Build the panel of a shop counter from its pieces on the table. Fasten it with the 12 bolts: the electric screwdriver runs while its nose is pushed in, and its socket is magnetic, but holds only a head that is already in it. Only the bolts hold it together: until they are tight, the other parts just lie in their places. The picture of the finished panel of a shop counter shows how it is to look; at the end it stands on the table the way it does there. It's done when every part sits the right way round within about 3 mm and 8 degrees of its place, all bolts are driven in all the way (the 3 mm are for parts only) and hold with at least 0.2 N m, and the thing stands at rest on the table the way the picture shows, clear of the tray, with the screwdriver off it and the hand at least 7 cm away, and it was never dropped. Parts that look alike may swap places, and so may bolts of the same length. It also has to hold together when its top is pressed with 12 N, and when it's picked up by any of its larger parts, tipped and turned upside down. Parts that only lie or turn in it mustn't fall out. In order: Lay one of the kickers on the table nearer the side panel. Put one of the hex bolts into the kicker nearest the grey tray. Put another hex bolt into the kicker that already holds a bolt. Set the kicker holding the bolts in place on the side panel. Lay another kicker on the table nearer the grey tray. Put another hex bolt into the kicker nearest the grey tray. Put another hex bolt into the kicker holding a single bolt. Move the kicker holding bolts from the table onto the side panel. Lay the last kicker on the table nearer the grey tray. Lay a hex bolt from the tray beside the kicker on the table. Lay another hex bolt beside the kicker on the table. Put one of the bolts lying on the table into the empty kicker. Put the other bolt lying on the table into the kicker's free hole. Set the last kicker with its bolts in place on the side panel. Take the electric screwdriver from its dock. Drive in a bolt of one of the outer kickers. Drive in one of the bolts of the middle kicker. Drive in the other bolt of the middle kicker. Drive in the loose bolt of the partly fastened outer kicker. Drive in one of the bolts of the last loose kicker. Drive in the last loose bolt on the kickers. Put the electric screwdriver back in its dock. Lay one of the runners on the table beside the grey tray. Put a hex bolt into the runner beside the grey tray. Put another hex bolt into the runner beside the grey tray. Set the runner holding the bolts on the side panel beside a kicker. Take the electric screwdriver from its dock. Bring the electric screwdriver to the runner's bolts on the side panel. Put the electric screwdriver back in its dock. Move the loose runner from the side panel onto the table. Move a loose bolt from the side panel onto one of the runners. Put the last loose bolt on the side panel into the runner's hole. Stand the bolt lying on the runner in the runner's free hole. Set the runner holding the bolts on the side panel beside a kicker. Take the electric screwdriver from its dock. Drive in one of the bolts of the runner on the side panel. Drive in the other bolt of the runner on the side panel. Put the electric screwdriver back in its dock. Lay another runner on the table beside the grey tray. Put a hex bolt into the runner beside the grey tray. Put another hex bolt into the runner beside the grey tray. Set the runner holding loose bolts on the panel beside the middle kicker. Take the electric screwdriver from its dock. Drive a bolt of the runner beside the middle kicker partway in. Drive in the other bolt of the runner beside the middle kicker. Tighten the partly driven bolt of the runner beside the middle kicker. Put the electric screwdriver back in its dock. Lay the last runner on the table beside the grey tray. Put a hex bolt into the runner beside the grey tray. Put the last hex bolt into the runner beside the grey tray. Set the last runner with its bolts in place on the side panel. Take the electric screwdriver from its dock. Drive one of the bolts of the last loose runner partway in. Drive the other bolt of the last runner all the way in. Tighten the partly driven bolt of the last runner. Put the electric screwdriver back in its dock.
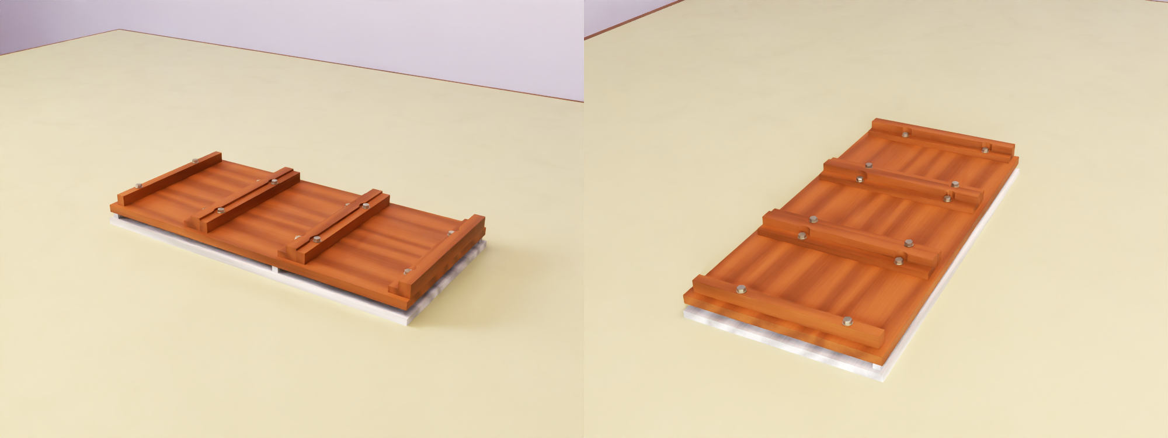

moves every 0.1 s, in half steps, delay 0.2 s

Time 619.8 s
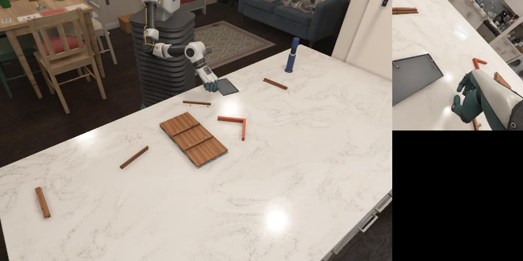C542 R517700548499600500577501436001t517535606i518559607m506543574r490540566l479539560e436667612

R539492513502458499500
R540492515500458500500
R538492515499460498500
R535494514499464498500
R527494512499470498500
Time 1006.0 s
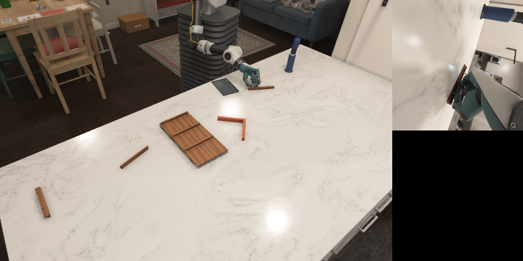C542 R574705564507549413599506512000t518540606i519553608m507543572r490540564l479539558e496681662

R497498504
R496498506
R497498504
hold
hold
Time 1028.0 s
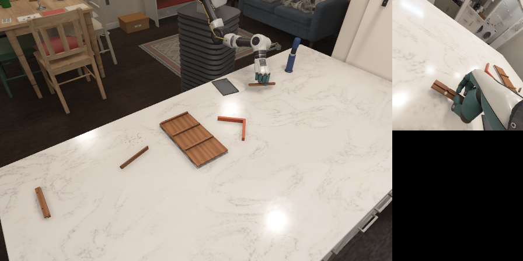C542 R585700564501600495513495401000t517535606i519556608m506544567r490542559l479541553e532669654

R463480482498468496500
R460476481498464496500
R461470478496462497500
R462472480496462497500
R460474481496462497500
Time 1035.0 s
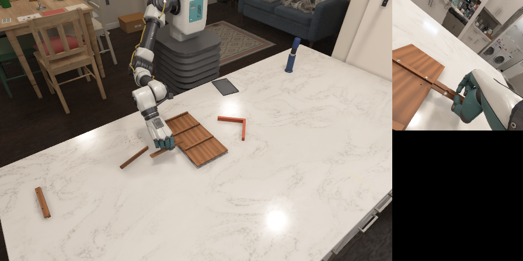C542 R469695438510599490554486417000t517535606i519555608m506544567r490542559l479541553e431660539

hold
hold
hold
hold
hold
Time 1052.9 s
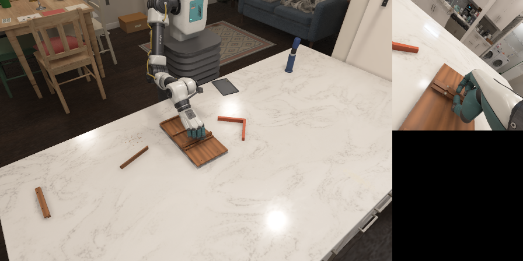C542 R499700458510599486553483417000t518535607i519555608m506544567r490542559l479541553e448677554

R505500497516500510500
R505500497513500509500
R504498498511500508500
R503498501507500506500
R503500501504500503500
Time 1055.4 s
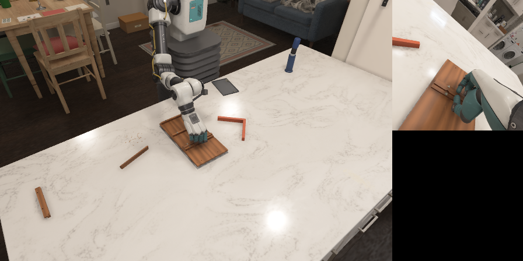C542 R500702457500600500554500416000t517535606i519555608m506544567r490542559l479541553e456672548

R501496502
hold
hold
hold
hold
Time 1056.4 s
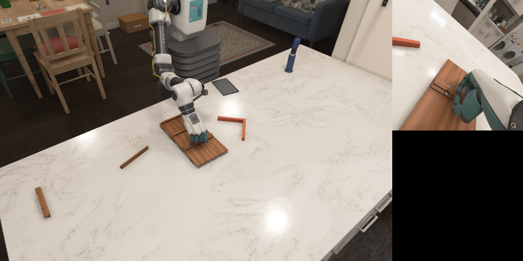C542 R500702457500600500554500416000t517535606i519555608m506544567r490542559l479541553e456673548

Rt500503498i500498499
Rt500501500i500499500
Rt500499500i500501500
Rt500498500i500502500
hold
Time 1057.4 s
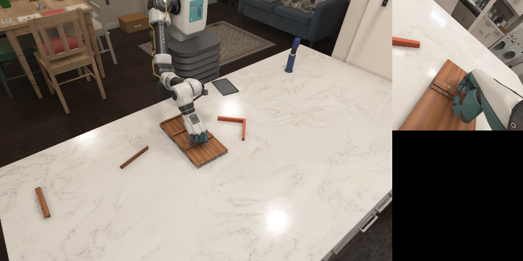C542 R500702457500600500554500416005t518532606i518561608m506544571r490541563l479540557e456672548

R498486501
R491476500l500500501
R482470499t500496500i499504500
R464470495498498501500
R446476492
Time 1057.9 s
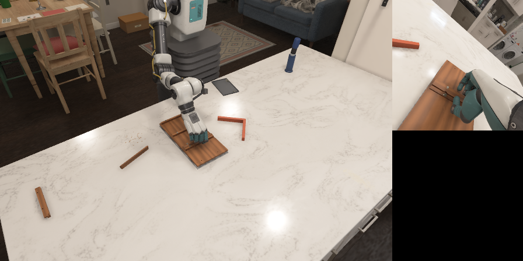C542 R499699456500600500554500416008t517531606i518564608m506544574r490541566l479539559e455672547

R434484491501498502500
R431492494501498502500t500499500
R446498497500498500500
R463500497500498500500
hold
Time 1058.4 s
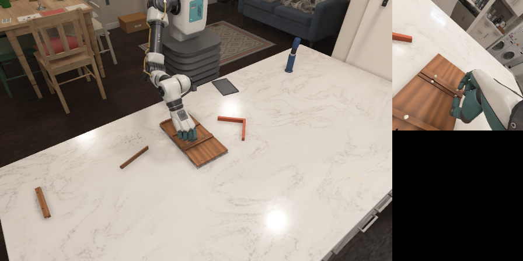C542 R485696454499600500555500417013t518528606i517567608m506544574r490541566l479539560e441669545

R494498501
hold
hold
hold
hold
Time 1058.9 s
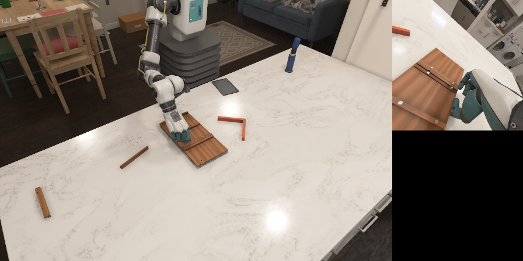C542 R482697454499600500556501417013t518527606i517567608m506544574r490541566l479539560e439668545

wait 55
R502494504
R504492505496498500500
R509488509492494502500
R515484517486488504500
R519478526480484505500
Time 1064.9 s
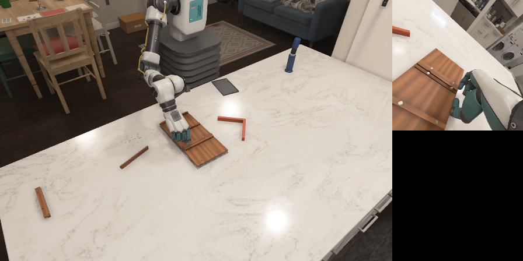C542 R482696454499600498557499418013t518527606i517567608m506544574r490541566l479539560e438669545

R524472533473480508500
R528468536469476510500
R532466536468474508500
R532466536468474508500
R533468538468474508500
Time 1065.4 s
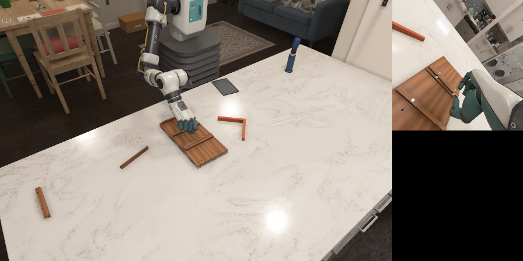C542 R488690460495597475571486431013t518527606i517567608m506544574r490541566l479539560e436674553

R530468537468476508500
R533468538468476508500
R535466537467474509500
R537468536467474511500
R534470535469476510500
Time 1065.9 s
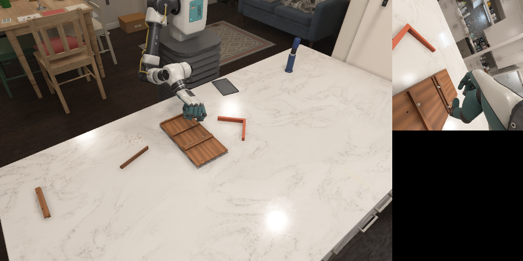C542 R496682468497586449585475453013t518527606i517567608m506544574r490541566l479539560e437679561

R533470533468476508500
R529470535468474508500
R529470535468474508500
R529470535468474508500
R529470533467474509500
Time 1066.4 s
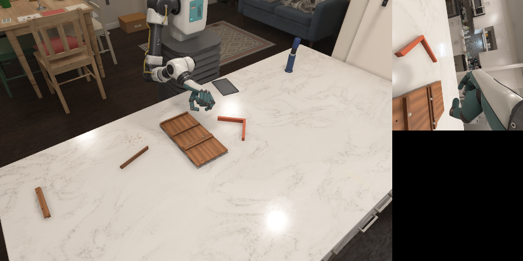C542 R504674475504569428594473480013t518527606i517567608m506544574r490541566l479539560e440684570

R526470532467476509500
R529470533467476509500
R530470532468474508500
R530468532469474510500
R530468532469474510500
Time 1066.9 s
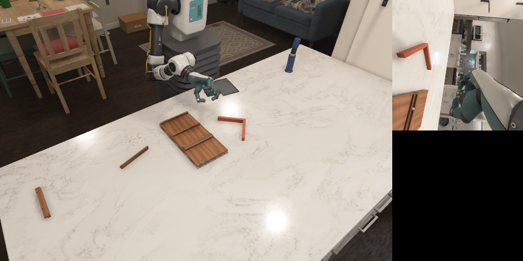C542 R512667482517547413597479507013t518527606i517567608m506544574r490541566l479539560e441686576

R530468532468474508500
R530468532468474508500
R529468533468474508500
R526470532468476508500
R522472529470476507500
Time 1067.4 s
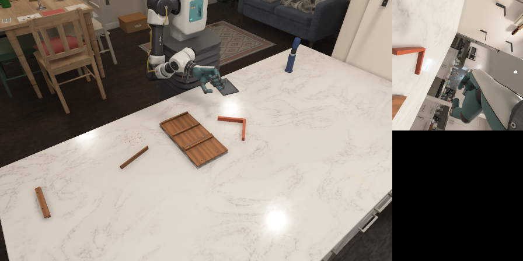C542 R520659489533525409594492532013t518527606i517567608m506544574r490541566l479539560e442687579

R519476526475480507500
R516482521481484507500
R514488516488490503500
R509492509494494501500
R504494505
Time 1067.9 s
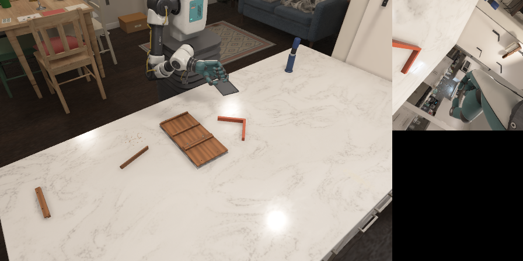C542 R525653495546509412588504547013t518527606i517567608m506544574r490541566l479539560e442687579

hold
hold
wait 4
B500501501
B498505503
B496512506
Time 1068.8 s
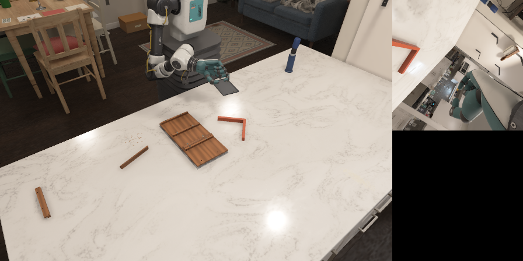C542 R525653495547509412588505547013t518527606i517567608m506544574r490541566l479539560e442687579

B494520509
B492527513
B489533517
B487539520
B485545523
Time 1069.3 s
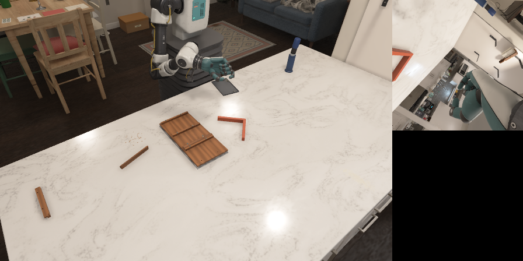C542 R535653504550509414586505550013t518527606i517567608m506544574r490541566l479539560e451687587

B483550526
B482553528
B481556529
B480560531
B479561531
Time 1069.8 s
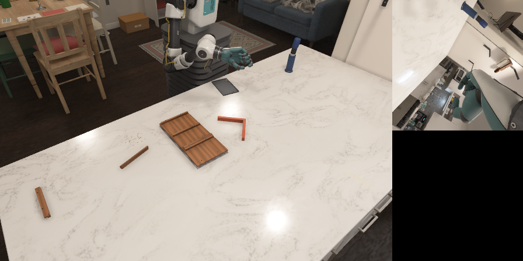C542 R561653532557509419581505558013t518527606i517567608m506544574r490541566l479539560e471687607

B479562532
B479561531
B479560531
B480558530
B481555529
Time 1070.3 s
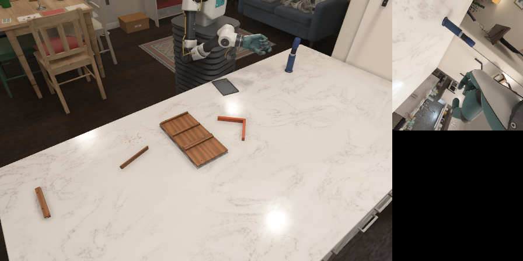C542 R593653574567509426574505568013t518527606i517567608m506544574r490541566l479539560e491687634

B482553527
B484547524
B486542522
B488537519
B490531516
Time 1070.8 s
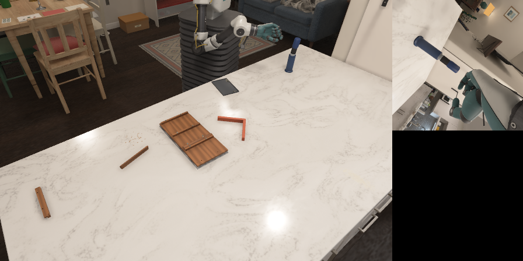C542 R612653605573509432567505574013t518527606i517567608m506544574r490541566l479539560e506687658

B492524512
B495517508
B497509505
hold
hold
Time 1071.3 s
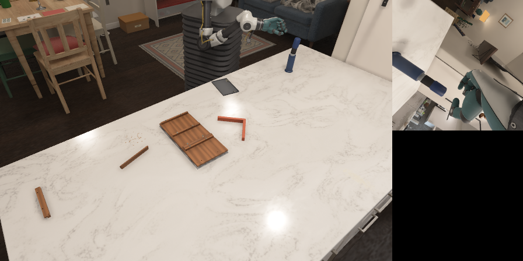C542 R621653623576509436564505577013t518527606i517567608m506544574r490541566l479539560e512687669

hold
hold
hold
hold
hold
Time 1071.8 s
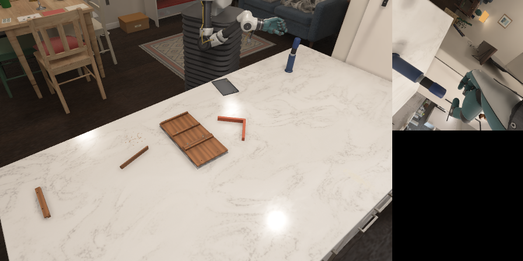C542 R621653623577509436564505577013t518527606i517567608m506544574r490541566l479539560e513687669

hold
hold
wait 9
R499498503
R500506504
R500516504500502500500
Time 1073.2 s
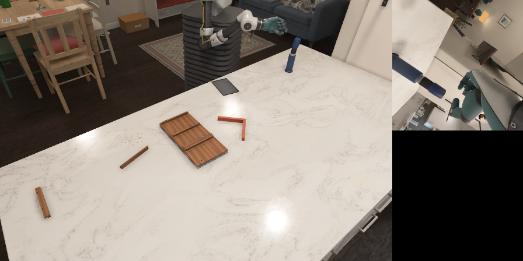C542 R621653623577509436564505577013t518527606i517567608m506544574r490541566l479539560e513687669

R499528507500504500500
R498538510500504500500
R496544511500504500500
R496544511500504500500
R497532508
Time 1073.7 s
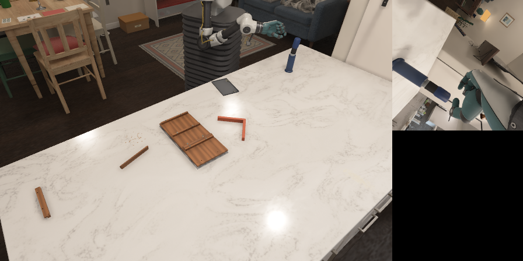C542 R621661624575509434565505575013t518527606i517567608m506544574r490541566l479539560e511689676

R498518505500502500500
hold
R501500502
hold
hold
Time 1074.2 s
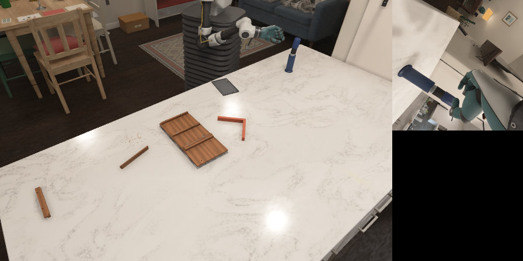C542 R620666625574509433567504574013t518527606i517567608m506544574r490541566l479539560e510689680

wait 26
Rt500496506i499506508m500500507r500499503
Rt500484515i500519516m499505525r500499518l501498509
Rt500471517i501532515m498530544r498513543l500504532
Rt500468510i503530506m497552541r497546552l496532547
Rt499477502i505518500m498549524r497560536l492562533
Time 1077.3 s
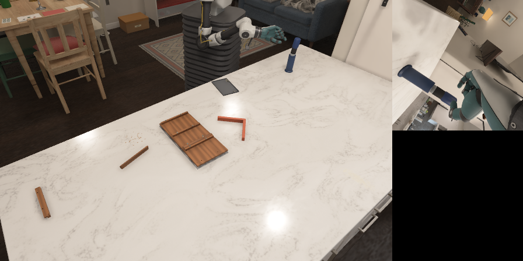C542 R620666625574509433567504574056t518505623i517594625m503559612r489544599l480538582e510689680

Rt498490499m501529506r500547512l491557511
Rt498495499i502502500m501517500r501522499l497532495
Rr500512498l501510496
Rl501506497
hold
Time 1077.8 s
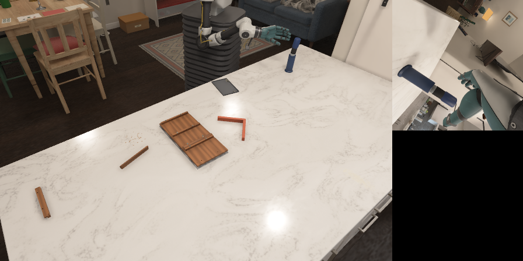C542 R620666625574509433567504574096t515488623i521606624m504605625r488602622l472601604e510689680

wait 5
Rt500507501i500495501m500494500r500495500l500496502
R506498499
R513498494i500495501m500494500r500495500
R524498485
R534500478498500501500
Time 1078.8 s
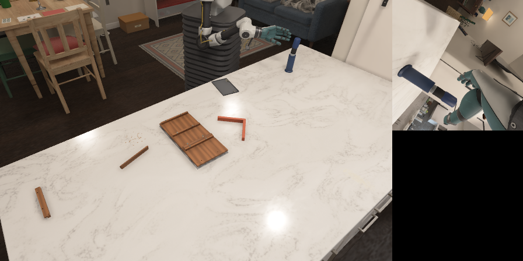C542 R622666624574509433567504574091t515494624i521601625m504600625r487601622l472597606e511689679

R544500471
R548500466
R551498463
R552500460
R548502460
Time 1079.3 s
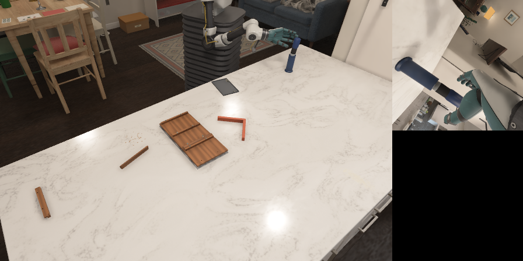C542 R632667616574509433567505574090t515494624i521599626m504599625r487600622l472597606e522688674

R542504463
R536502468
R529500473
R522498481
R517498485
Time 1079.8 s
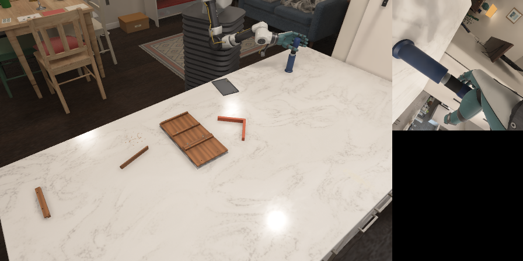C542 R642668607574509433567505574090t515494624i521599626m504599625r487600622l472597606e531685667

R511500490
R506498495
R502498499
R501496502
hold
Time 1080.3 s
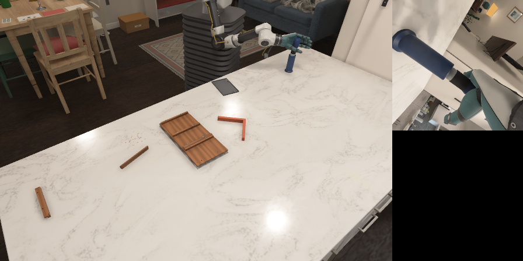C542 R645669604574509433567505574090t515494624i521599626m504599625r487600622l472597606e534683665

hold
Rl500502499
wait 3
Rt500501501i500497500
Rt504511502i500474499m500489500r500496500
Rt511529501i500446479m501459486r501472497l501488504
Rt514551491i499448452m501445462r502442473l504458499
Rt512554482i497473445m501457443r502444448l506439473
Rt508538482i499495463m500482454r502469447l504456448
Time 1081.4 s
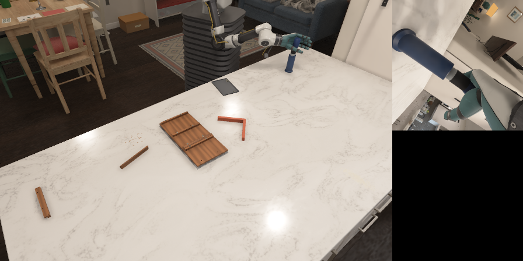C542 R645669604574509433567505574034t523514626i524555615m505570618r488581621l473590609e534683665

Rt504521485i501501485r501494465l500483453
Rt503508493i501503489m500502487
Rt501506494i501504489m500504488r500504487l501502490
Ri501505488m500506489r500505487l502504490
Rt499506496i501506487m500506488r500506486l501506489
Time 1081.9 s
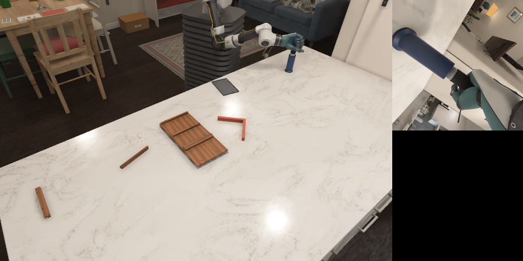C542 R645669604574509433567505574000t534558607i520537574m505536573r490533570l477533564e534683665

Rt500505497i501507487m500507487r500507486l501507489
Rt500503498i501508486m500508487r500508486l502506492
Rt500503498m500508486r499509485l503505494
Ri500508486m500509486
Rm500510485r499510484l504505494
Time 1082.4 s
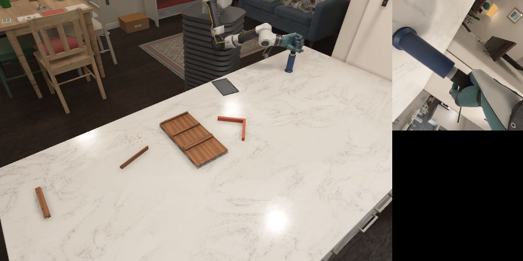C542 R645669604574508433566506575000t535561604i520537573m506536572r491533568l475537555e534683665

Ri500508486
Ri501508485m500510485r499509483
Rt500503498r499510484l504506495
Ri501508485m499510485r499510484l505506495
Ri500508485m499510485r499510483l505507495
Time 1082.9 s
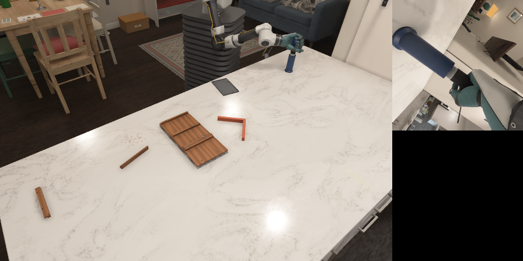C542 R646669604574508433566506575000t535562604i520536572m506535571r491532567l476536554e534683665

hold
hold
Rr499510483l505508496
Ri500508485m499510485l506508496
hold
Rr499510483l506509496
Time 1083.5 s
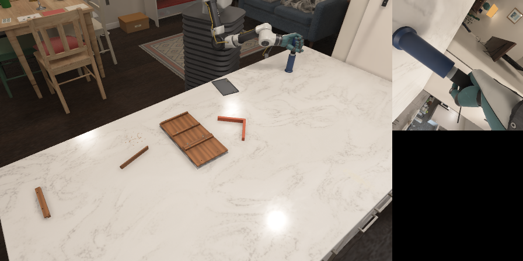C542 R646668604574508433566506575000t535562604i520536571m506535570r491532566l476536554e534683665

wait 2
Rr499510482
R499490507i500508484l507510496
R499480507
R497458508
R497438508
R501424506
R504416503
